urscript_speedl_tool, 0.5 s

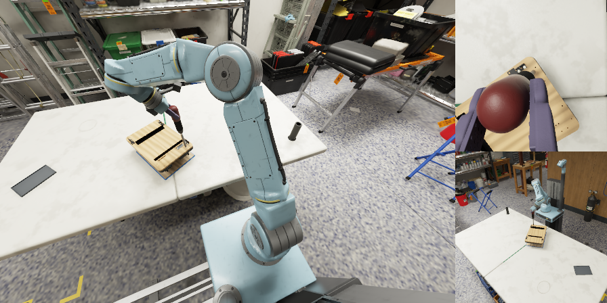R -198 367 465, 46 86 22, 43 0 -90, 34. Base. Camera 669, 0 78 62, 100 0 0

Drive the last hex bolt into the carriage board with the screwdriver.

speedl(in_tool([-0.002, -0.004, -0.001, -0.01, 0.01, -0.01]), a=5)
rq_move(164)
set_base([0.000, 0.000, 0.000])
